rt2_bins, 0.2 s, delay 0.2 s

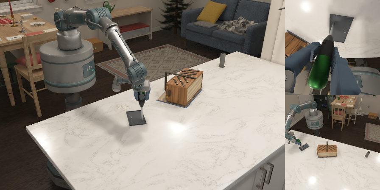R 603 -253 915, -20 51 -83, -93 -36 0, 36. Base. Camera 1124 -1556 1674, -31 83 -47, 94 35 -1

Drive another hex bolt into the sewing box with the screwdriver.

0 129 128 134 127 130 121 255 128 128 128
